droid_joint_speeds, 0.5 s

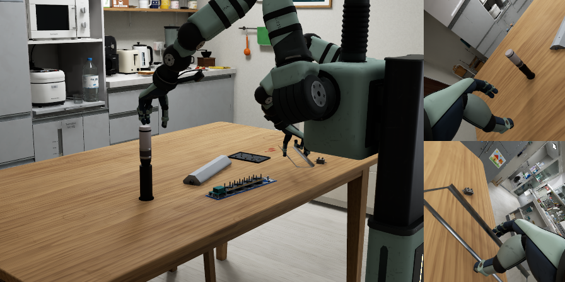R joints 113 16 15 83 66 -38 91, 439 -376 840, 0 1 -100, -72 -70 0, 62, tips 13 2 105, 20 76 106, 5 76 105, -8 35 49. L joints 161 -9 -32 125 -31 -5 -9, 469 292 1049, 0 0 -100, -100 -1 0, 55, tips 13 -6 104, 20 -73 105, 6 -73 105, -9 -34 55. Torso joints 712. Base. Camera -568 1272 1326, 63 -74 -23, -76 -65 1

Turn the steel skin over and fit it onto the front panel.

[0.10, -0.17, 0.08, 0.36, -0.11, 0.37, -0.13, 0.42, 0.000, 0.000, 0.000, 0.000, 0.000, 0.000, 0.000, 0.000, 0.000, 0.000, 0.000, 0.000, 0.00, 0.00, 0.00, 0.00, 0.00, 0.00, 0.00, 0.32, 0.000, 0.000, 0.000, 0.000, 0.000, 0.000, 0.000, 0.000, 0.000, 0.000, 0.000, 0.000, 0.000, 0.000, 0.000, 0.000]
